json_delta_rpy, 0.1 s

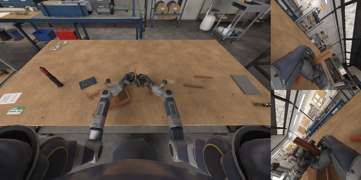R 529 -2 181, 0 100 1, 100 0 0, 20, tips 17 23 106, 17 71 107, 6 43 68, -10 41 60, -22 40 53. L 531 -18 207, 3 -99 11, -100 -2 2, 10, tips 17 -30 106, 18 -64 107, 6 -45 63, -10 -43 56, -22 -42 51. Base. Head 0 55. Camera 105 0 669, 57 0 -82, 0 -100 0

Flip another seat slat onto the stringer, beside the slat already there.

{"right": {"grip": 0.22, "ring": {"ring_x": 0.1, "ring_y": -1.4, "ring_z": 0.7}, "little": {"little_x": 0.5, "little_y": -0.5, "little_z": 1.7}}, "left": {"grip": 0.00}}
